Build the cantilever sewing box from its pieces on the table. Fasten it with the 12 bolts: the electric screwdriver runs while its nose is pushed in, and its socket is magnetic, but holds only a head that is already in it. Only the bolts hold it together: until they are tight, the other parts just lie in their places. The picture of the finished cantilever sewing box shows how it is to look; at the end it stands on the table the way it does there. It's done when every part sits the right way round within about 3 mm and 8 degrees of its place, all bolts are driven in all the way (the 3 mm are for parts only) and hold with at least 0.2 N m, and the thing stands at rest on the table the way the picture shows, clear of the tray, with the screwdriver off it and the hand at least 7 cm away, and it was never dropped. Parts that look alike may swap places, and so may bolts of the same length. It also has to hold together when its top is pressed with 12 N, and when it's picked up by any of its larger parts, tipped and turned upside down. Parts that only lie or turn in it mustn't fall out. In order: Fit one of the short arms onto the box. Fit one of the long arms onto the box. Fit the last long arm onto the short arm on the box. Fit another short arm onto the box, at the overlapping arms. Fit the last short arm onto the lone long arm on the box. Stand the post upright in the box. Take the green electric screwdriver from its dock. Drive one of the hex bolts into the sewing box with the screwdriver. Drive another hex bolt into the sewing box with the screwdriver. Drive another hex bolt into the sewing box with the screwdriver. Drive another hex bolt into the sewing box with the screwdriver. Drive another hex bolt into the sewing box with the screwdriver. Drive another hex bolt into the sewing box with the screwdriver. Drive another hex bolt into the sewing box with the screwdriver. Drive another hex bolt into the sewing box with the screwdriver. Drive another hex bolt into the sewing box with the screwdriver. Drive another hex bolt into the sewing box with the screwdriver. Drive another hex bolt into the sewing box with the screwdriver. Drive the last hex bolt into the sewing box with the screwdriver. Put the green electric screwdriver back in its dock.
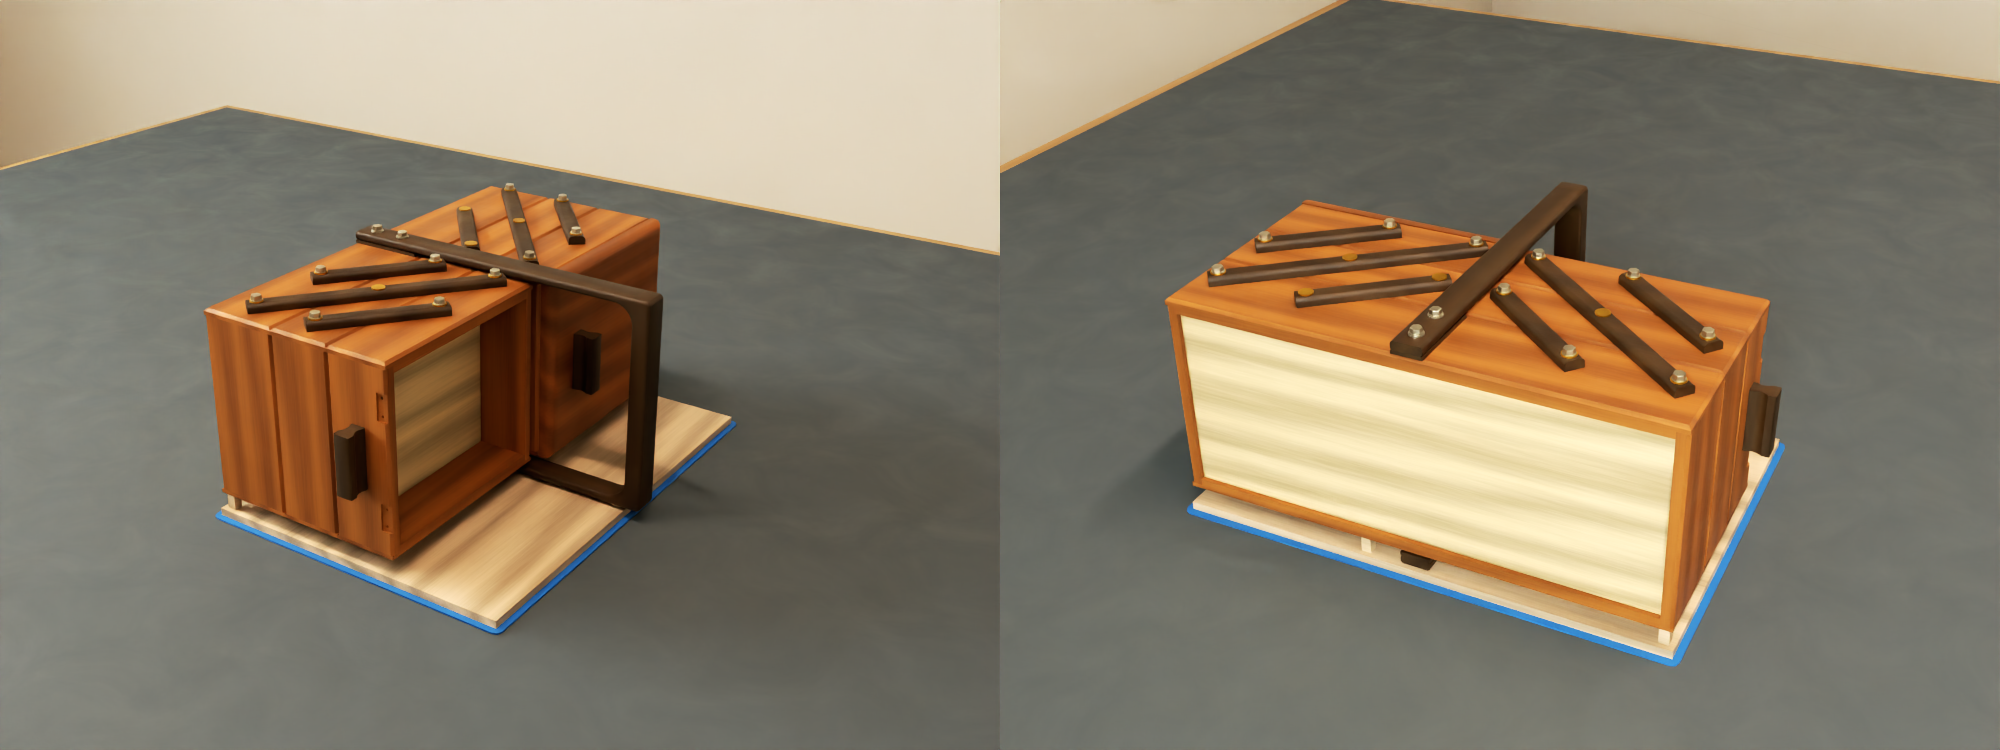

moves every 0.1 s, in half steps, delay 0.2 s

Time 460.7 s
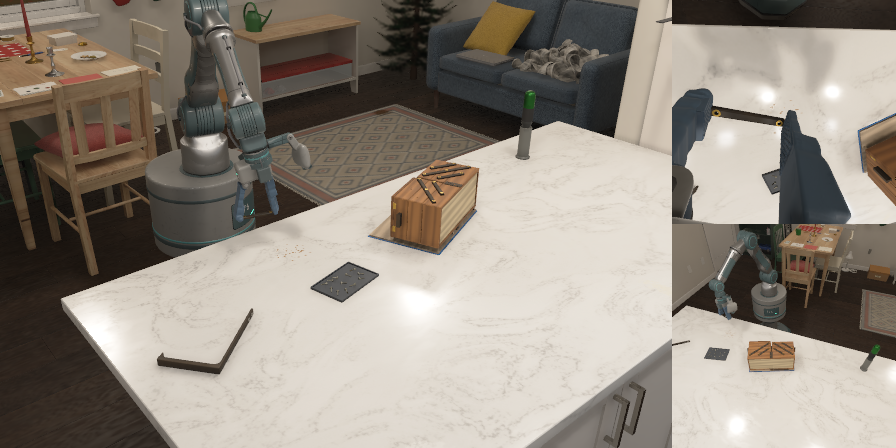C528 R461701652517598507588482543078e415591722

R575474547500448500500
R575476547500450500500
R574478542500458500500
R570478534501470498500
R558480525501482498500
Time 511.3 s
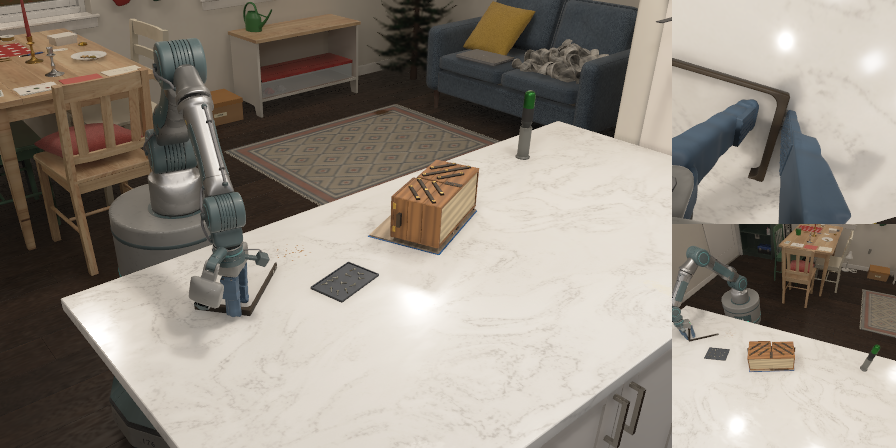C528 R441726571500600503479503402032e410601638

R498468499
R497468498501500506500
R497468500503500512500
R498474503505498526500
R498482503508498540500
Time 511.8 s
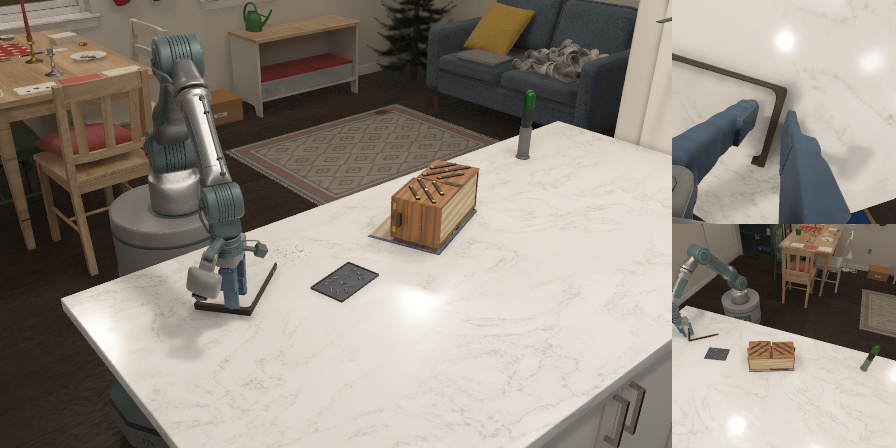C528 R440719570498600503479503402032e410599640

R499486504509498552500
R499486502510498557500
R497484500511498560500
R497484500511498560500
R499486502510500557500
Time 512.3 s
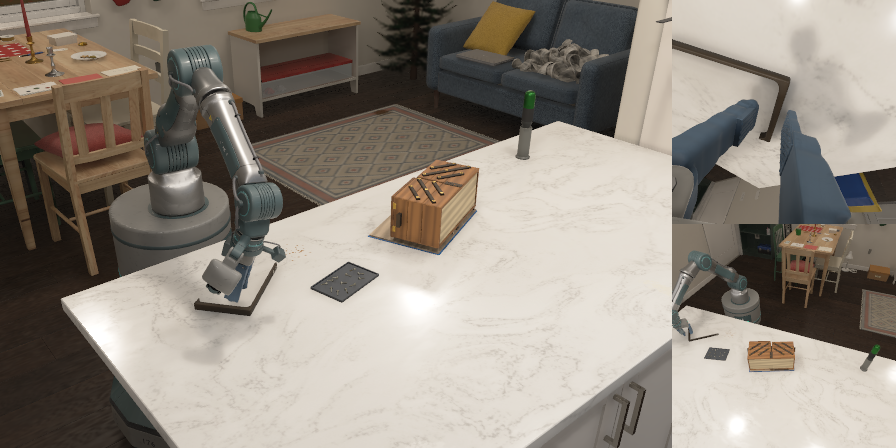C528 R440715571461592510479502402032e424610635

R500488503507500548500
R500500503505500534500
R500508503503498520500
R499510502503498510500
hold
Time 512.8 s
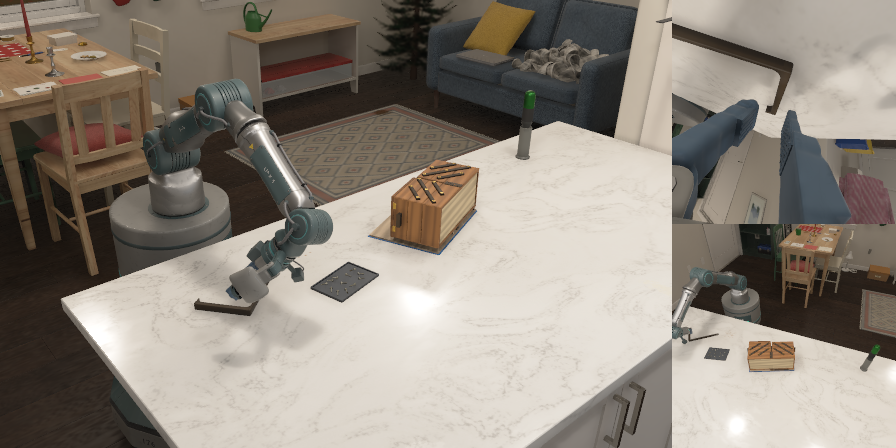C528 R441713570429569515479500402032e436626629

hold
hold
hold
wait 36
R494508505500502500500
R488522509
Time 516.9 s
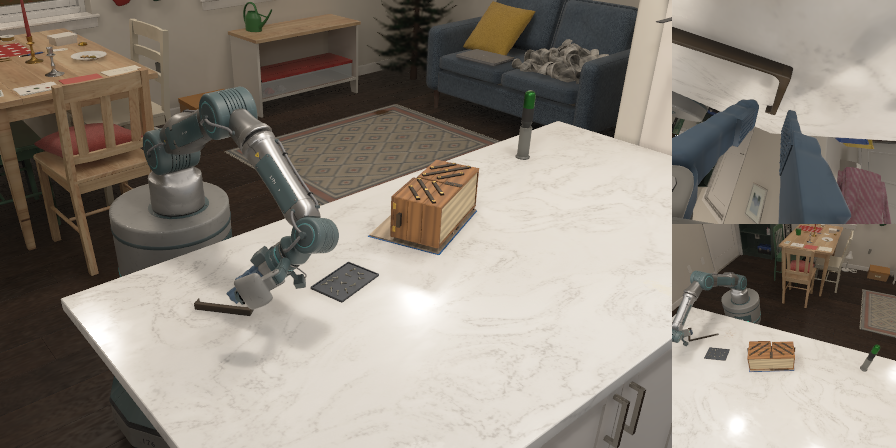C528 R441714570428567515480500402032e436627629

R485534511
R483538513
R485534514
R489524512
R494512508
